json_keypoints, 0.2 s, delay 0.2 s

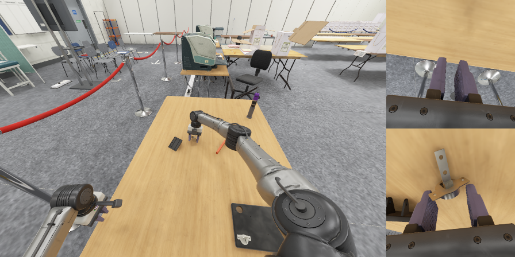R 508 -624 792, -4 32 -95, -95 -31 -7, 44. L 595 -29 857, 0 1 -100, -40 92 1, 16. Base. Head -60 41. Camera 201 -73 1447, 37 -65 -66, -87 -49 0
{"right": {"points": [512.5, -661.6, 905.6, 538.6, -613.7, 794.0, 477.5, -633.6, 789.7]}, "left": {"points": [595.6, -29.8, 977.3, 587.9, -12.6, 857.4, 602.5, -45.9, 857.2]}, "base": [0.0, 0.0, 0.000], "head": [-1.055, 0.721]}

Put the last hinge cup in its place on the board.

{"right": {"points": [513.1, -660.3, 899.8, 539.2, -612.5, 788.1, 478.1, -632.3, 783.9]}, "left": {"points": [595.9, -29.9, 977.5, 588.3, -12.5, 857.6, 602.9, -45.9, 857.4]}, "base": [-0.2, -0.1, 0.000], "head": [-1.054, 0.721]}
